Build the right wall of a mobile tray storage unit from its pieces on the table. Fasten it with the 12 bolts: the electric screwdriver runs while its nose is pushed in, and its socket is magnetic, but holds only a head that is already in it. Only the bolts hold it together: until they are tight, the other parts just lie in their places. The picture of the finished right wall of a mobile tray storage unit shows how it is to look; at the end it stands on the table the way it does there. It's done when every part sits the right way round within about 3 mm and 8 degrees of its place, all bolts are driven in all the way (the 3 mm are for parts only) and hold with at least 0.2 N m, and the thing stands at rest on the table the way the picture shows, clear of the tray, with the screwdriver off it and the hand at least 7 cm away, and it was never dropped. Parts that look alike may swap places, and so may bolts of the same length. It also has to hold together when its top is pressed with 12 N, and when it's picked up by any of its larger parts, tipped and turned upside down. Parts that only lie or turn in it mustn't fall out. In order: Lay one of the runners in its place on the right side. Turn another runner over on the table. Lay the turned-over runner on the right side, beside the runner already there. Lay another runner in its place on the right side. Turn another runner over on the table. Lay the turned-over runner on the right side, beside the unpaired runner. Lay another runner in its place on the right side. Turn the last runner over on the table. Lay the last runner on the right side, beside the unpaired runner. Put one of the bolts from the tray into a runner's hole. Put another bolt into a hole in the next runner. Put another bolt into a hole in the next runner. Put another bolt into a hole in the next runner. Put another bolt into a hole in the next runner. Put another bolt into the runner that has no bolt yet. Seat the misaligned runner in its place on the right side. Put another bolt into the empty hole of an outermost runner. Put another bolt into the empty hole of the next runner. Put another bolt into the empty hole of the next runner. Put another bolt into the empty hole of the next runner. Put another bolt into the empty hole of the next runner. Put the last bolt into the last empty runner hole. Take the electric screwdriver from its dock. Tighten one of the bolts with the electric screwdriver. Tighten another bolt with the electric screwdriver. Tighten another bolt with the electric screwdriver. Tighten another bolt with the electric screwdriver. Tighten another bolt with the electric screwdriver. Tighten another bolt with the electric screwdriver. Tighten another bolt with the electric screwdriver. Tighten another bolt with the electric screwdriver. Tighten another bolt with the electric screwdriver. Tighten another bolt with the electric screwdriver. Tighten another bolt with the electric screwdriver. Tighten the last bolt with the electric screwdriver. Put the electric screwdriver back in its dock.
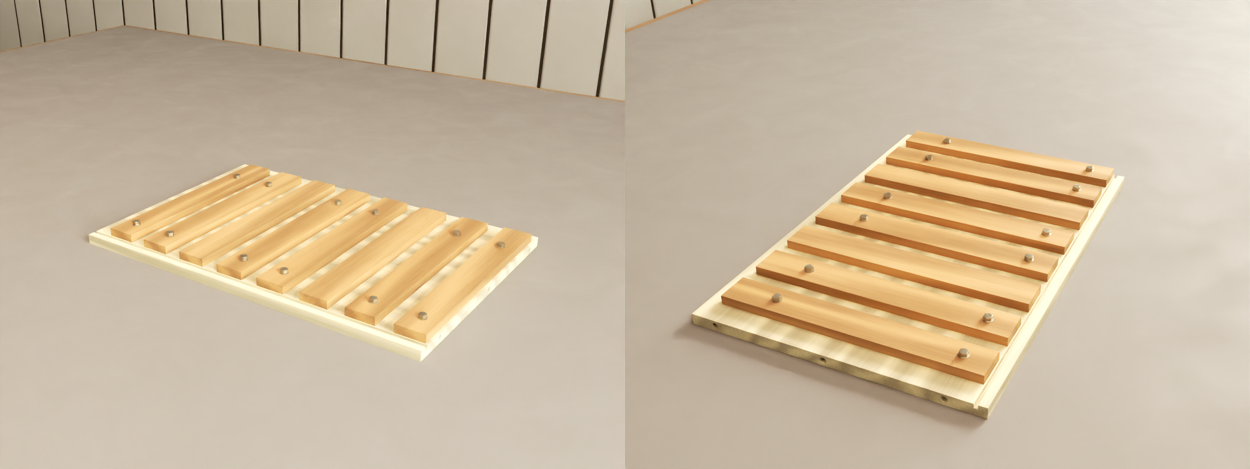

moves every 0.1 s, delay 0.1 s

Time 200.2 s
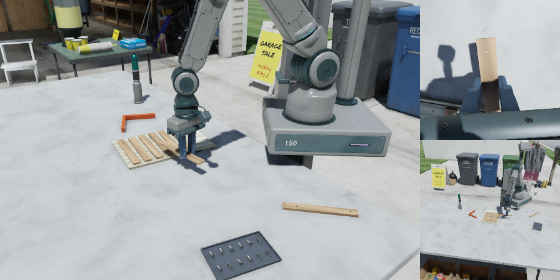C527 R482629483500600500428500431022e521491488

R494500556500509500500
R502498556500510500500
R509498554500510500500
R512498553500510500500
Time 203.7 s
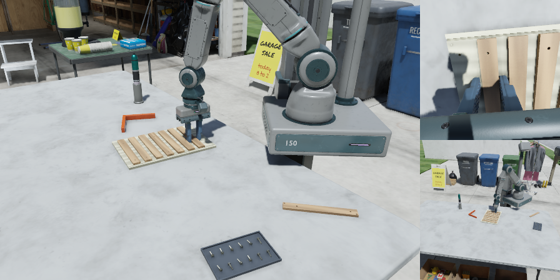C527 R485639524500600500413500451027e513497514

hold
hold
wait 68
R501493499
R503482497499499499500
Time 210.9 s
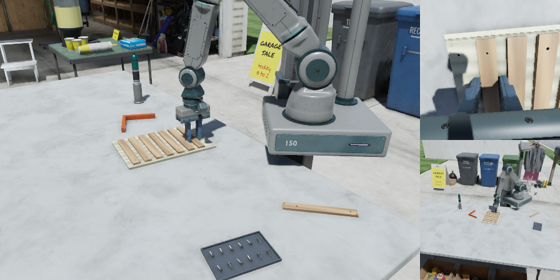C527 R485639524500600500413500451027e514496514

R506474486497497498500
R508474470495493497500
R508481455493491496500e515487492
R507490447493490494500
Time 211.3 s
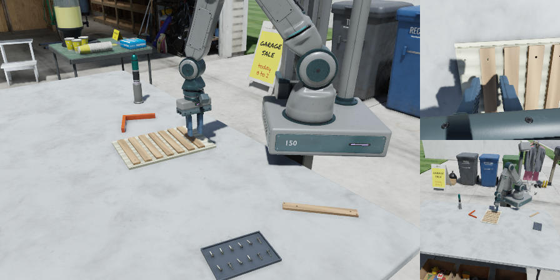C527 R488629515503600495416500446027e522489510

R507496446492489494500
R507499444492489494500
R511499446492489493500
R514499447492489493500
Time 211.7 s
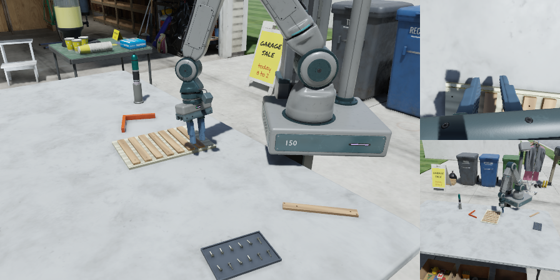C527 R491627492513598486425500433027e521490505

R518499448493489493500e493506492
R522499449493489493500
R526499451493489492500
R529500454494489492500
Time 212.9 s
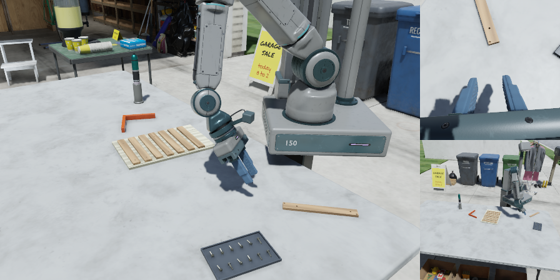C527 R533626439556580480467500406039e512500486

R543506480497489490500
R530517482498491492500
R517523487498494495500
R507520493
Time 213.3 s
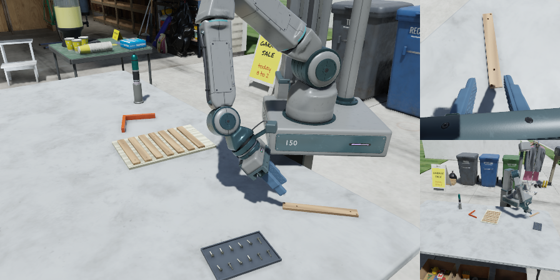C527 R549630431569572488482500402039e505511477

R502512498
R499505500500500500500
R499501500
hold
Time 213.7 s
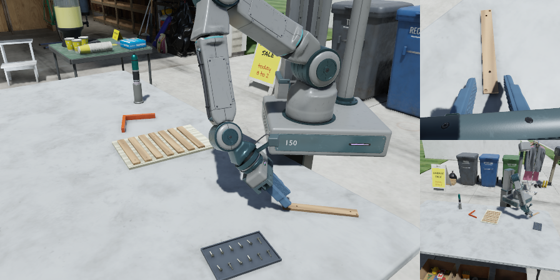C527 R550635430570571488483500401039e504514475

hold
hold
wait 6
R500502500
R500507500
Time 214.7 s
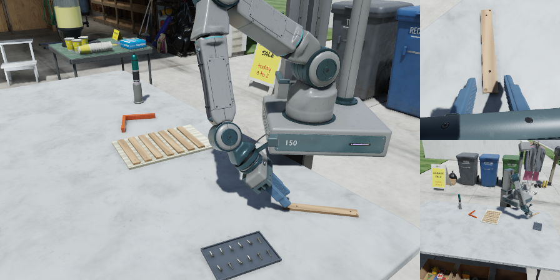C527 R550635430569571488483500401039e503514475

R500510500
R500510500
R500506500500501500500
R500503500
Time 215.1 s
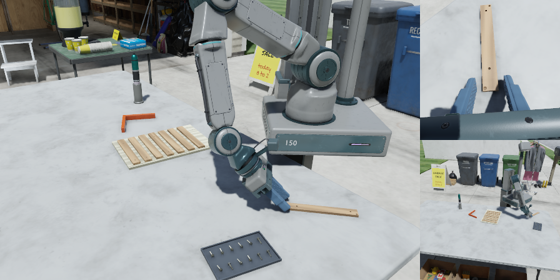C527 R550638430570571488483500401039e502517474

hold
hold
R500500500500500500495
hold
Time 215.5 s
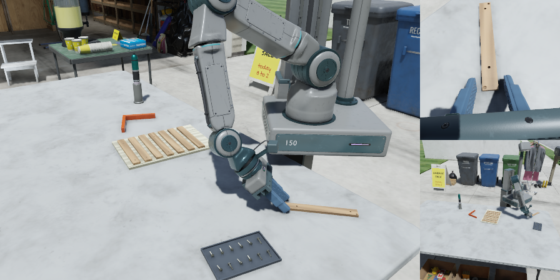C527 R550639430569571487482500402039e502517474

R500500500500500500495
hold
R500499500500500500495
hold
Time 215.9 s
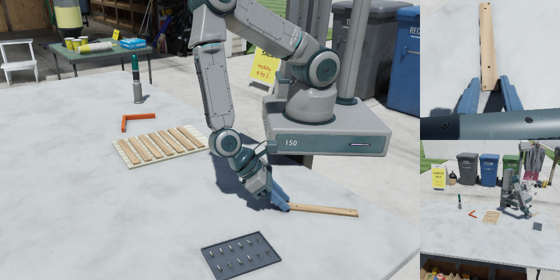C527 R550639430569571487482500402024e502517474

R500500500500500500495
hold
hold
hold
R500500500500500500495
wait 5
R501496500501500503500
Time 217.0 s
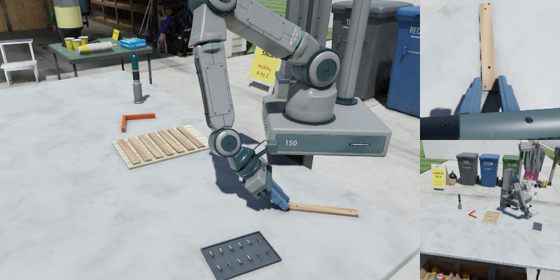C527 R550639430569571487482500402023e502517474

R501486499502500509500
R501473499503500516500
R501463499504499522500
R501459499505499526500
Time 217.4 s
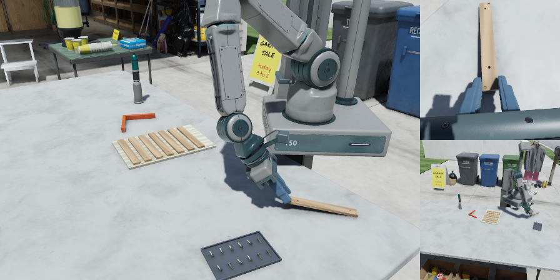C527 R550629430553584490482500402023e518499472

R502459500505500527500
R502461501505500527500
R502465501505500527500
R503468500505500527500
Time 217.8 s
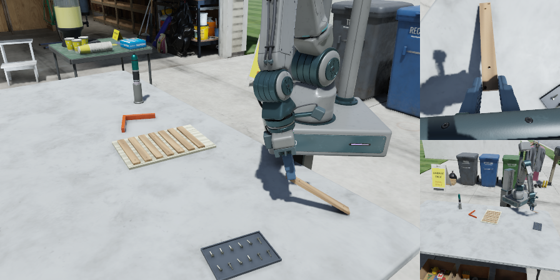C527 R551613430517599497482500402023e554478474

R503470500506500527500
R503472499506500528500
R502475499505500528500
R501479499505500528500
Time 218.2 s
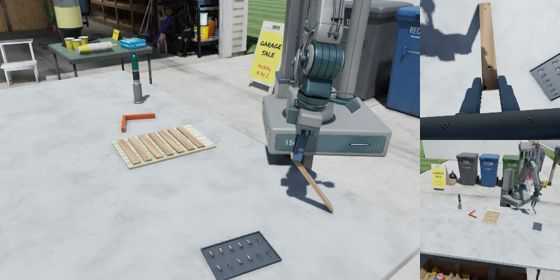C527 R552601430478597504483500402023e574473480

R500484499505500529500e513503489
R501488498505500529500
R502492498505500528500
R502496499505500528500
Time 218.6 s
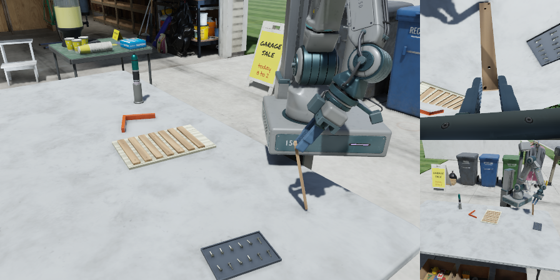C527 R553595430441580510483500401023e579475473

R502502499505500528500
R507507498504500526500
R517511496503500519500
R525512495502500512500
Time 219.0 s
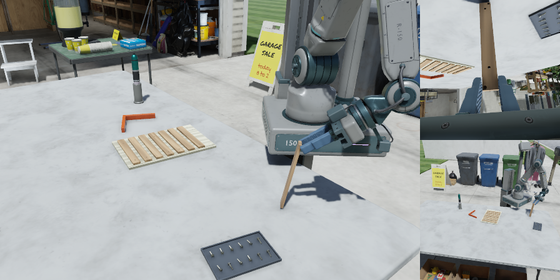C527 R556598429417554514483499401023e589485453

R529512495
R531513495500500499500
R533517495499500493500
R535520495498500488500
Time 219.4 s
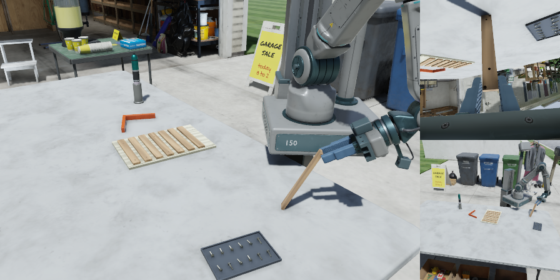C527 R569603427416552514484499401023e597491446

R538524494497500481500e496500499
R537525494497501476500
R533525494496501473500
R530526494495500472500
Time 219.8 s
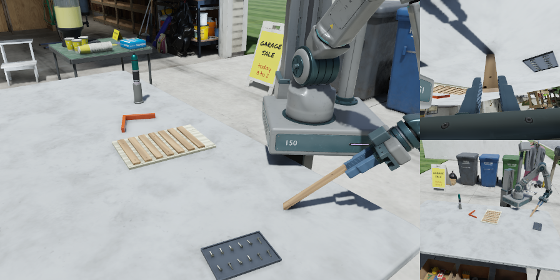C527 R584613424435575511483500401023e595491447

R527527494495500471500
R525527495495500471500
R522528497495500471500e483498501
R518528497495500473500e488501498
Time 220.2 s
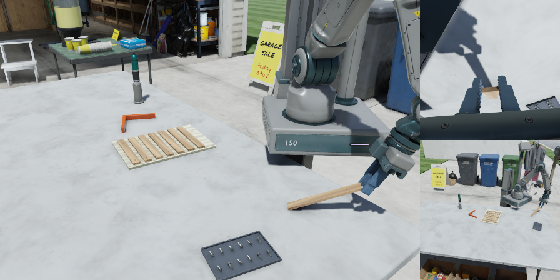C527 R595625422469595505483500401023e588489447

R513525498496500477500
R508521498497500483500
R504517499498500488500e495507490
R502514500498500492500
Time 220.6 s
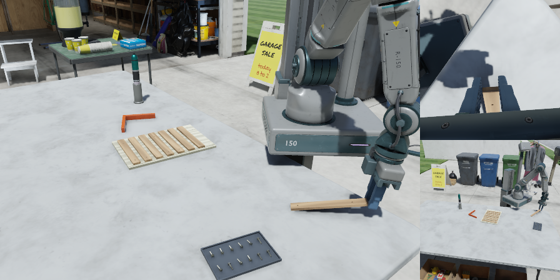C527 R599634422495600501483500401023e584492444

R502513500499500495500
R501513500499500497500
R501513499
R501511500500500499515
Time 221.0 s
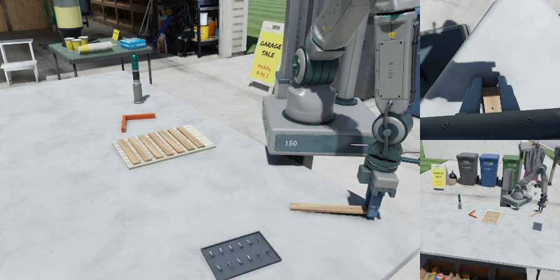C527 R600639422500600500483500401023e586495440

R500506500500500500513
hold
hold
hold
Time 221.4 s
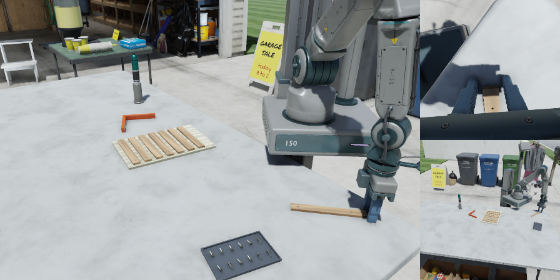C527 R600641422500600500483500401036e587496439

hold
hold
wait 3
R497496500
R492490501
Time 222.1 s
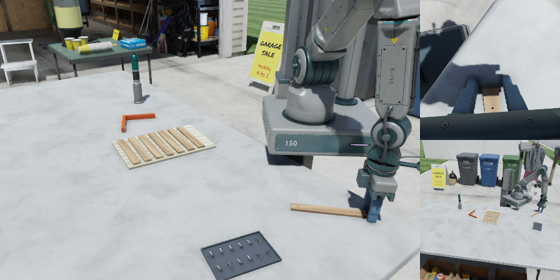C527 R599640422499600500483500401036e587496439

R483487504500500499505
R471489506
R463493507
R462495506
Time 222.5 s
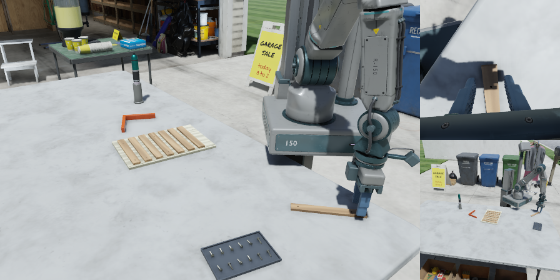C527 R589636424500600500483500401041e576492443

R469496506
R477498504
R487499502500500501503
R494500501
